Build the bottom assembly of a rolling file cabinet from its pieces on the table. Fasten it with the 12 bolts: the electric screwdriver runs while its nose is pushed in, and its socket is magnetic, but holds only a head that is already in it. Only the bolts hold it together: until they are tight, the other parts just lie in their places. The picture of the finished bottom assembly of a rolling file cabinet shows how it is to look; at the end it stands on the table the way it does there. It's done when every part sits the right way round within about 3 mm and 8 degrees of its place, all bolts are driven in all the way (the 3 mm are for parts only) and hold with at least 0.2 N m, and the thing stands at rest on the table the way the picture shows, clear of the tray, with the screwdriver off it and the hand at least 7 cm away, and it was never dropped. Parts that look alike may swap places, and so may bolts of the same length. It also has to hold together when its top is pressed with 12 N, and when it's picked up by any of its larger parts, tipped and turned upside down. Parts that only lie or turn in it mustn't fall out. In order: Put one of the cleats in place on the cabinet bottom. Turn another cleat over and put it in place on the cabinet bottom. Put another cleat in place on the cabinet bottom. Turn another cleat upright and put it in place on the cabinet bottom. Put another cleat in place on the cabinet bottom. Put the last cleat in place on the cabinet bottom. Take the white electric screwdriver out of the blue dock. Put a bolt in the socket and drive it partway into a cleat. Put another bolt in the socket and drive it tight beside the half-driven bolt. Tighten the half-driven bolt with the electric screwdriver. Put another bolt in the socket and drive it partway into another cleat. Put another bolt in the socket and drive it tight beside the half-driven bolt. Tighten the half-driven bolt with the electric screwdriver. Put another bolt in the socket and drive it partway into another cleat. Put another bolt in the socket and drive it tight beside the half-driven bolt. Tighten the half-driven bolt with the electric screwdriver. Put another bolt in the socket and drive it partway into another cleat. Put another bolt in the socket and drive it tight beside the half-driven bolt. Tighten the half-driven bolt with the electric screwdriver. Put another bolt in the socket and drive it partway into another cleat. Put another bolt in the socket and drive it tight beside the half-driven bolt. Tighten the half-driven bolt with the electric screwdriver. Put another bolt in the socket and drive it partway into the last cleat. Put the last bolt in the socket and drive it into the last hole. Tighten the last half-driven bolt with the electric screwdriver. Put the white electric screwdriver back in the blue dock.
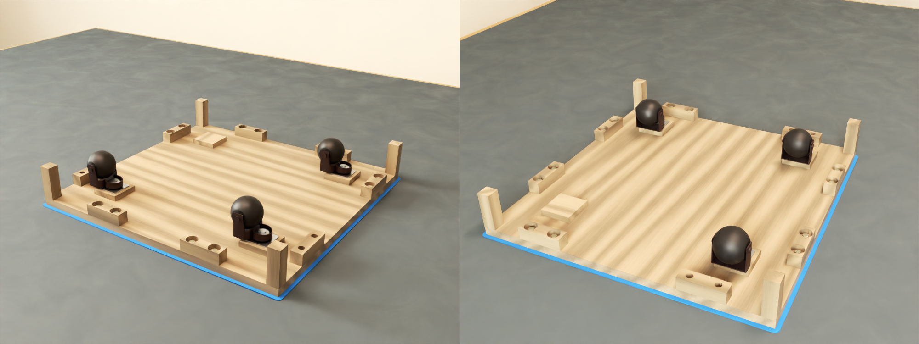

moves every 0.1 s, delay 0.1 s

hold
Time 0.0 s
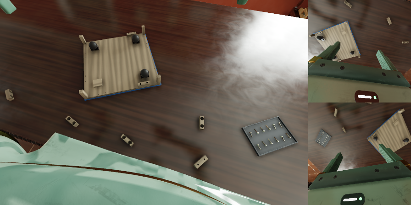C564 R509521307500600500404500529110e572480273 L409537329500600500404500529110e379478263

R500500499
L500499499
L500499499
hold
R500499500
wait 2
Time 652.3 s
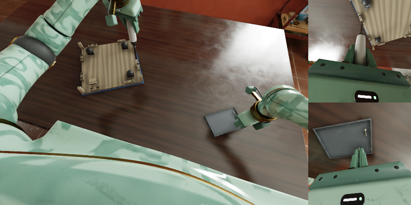C564 R583632294500600501593500536003e623561235 L474584377514595528411500545030e415563321

hold
hold
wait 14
L500503500e502507498
L501511500
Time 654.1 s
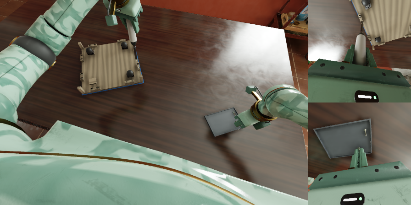C564 R583632294500600501593500536003e623561235 L474584377514595528411500545030e415563321

L503515500
L503513500
L501509500
L500505500
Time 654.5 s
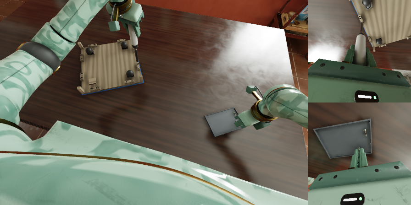C564 R583632294500600501593500536003e623561235 L475590377514595528411500545030e416567320

L501502500
L501501500
hold
L500499500
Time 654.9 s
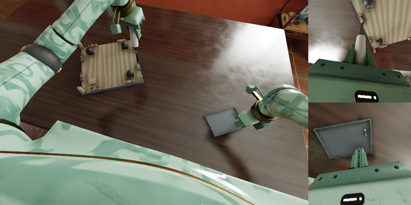C564 R583632294500600501593500536003e623561235 L475592377514595528410500545030e417568319

L499499501
L498499500
L497499499
L498499498501500500500
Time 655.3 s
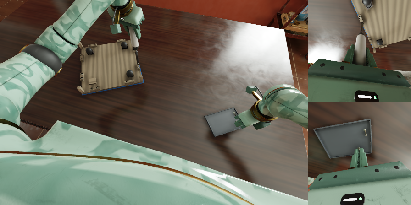C564 R583632294500600501593500536003e623561235 L475592378514595527411500545030e417568319

L500499498
L502498498
L502498499
L501498501
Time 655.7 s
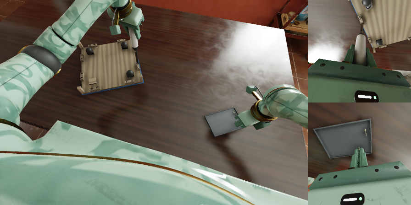C564 R583632294500600501593500536003e623561235 L475592377514595528411500545030e416568319

L500499501
L499499500
L499499499
L498500499
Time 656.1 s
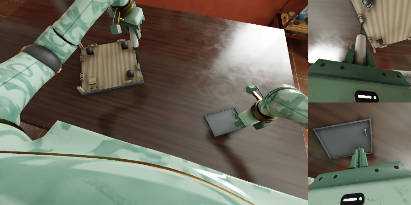C564 R583632294500600501593500536003e623561235 L475592377514595528411500545030e417568319

hold
L499499499
hold
hold
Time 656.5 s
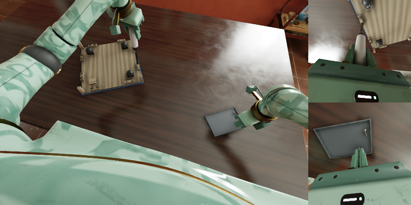C564 R583632294500600501593500536003e623561235 L475592377514595528411500545030e416568319

hold
hold
hold
hold
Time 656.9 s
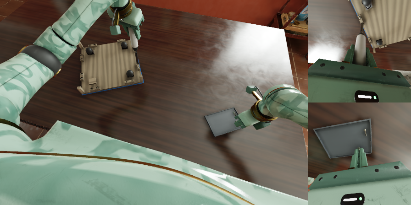C564 R583632294500600501593500536003e623561235 L475592377514595528411500545030e416568319

hold
hold
hold
hold
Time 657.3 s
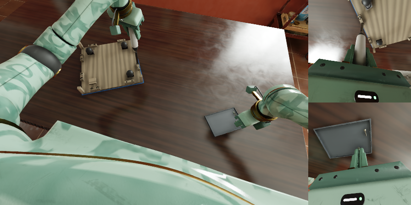C564 R583632294500600501593500536003e623561235 L475592377514595528411500545030e416568319

hold
hold
hold
L500500500
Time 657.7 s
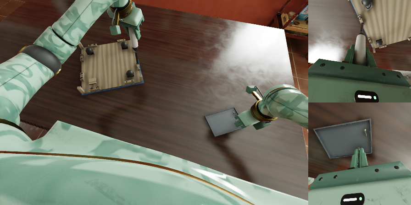C564 R583632294500600501593500536003e623561235 L475592377514595528411500545030e416568319

L500501500
L500501499
L499501499
hold
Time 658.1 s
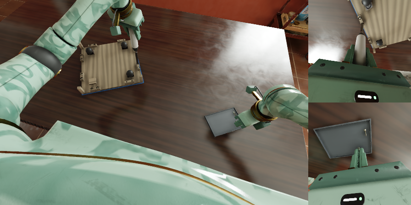C564 R583632294500600501593500536003e623561235 L475593377514595528411500545030e416569319

L500500499
L500500500
hold
L499500501
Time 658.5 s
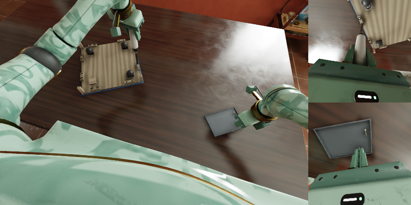C564 R583632294500600501593500536003e623561235 L475594377514595528411500545030e416569319

hold
L498501499
L499501498
L500501498
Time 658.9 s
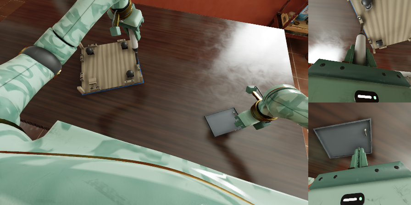C564 R583632294500600501593500536003e623561235 L475594377514595528411500545030e416569319

L501502498
hold
L501501499
L501501501
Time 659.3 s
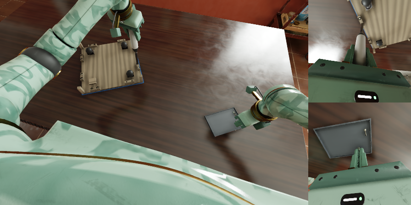C564 R583632294500600501593500536003e623561235 L475594377514595529411500545030e416569318

L501501502
hold
L499501501
L499501500
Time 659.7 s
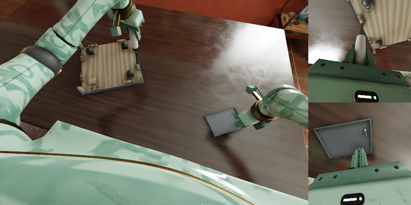C564 R583632294500600501593500536003e623561235 L475594377514595528411500545030e417569319

L500502499
hold
L500501499
L500501499
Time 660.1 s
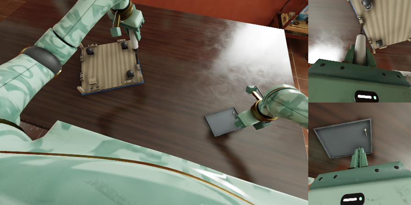C564 R583632294500600501593500536003e623561235 L475594377514595528411500545030e416569319

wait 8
L500501500
L500500500
L500498500
L500498500
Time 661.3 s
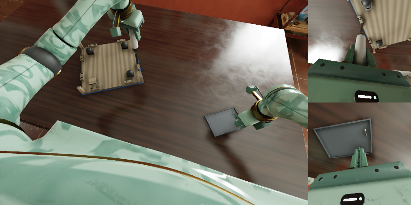C564 R583632294500600501593500536003e623561235 L475594377514595528411500545030e416569319

hold
hold
hold
L499498499
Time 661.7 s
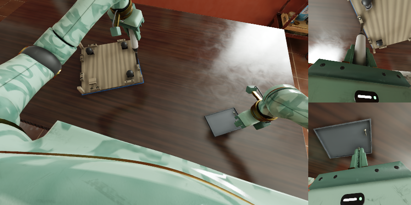C564 R583632294500600501593500536003e623561235 L475593377514595528411500545030e416569319

hold
L500500499
L500500500
L499500499
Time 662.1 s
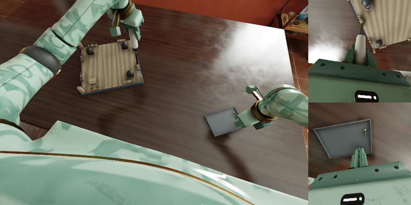C564 R583632294500600501593500536003e623561235 L475593377514595528411500545030e416569319

hold
L500499498
L502499499
L503499500
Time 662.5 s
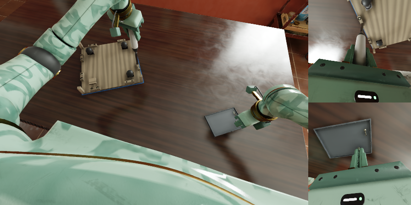C564 R583632294500600501593500536003e623561235 L475594377514595528411500545030e416569319

L501499501
L500498501500500499500
L499499501
L498499501
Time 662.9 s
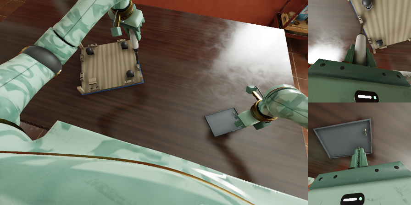C564 R583632294500600501593500536003e623561235 L475594377514595528411500545030e416569319

L498499499
L497499498
L499499497
hold
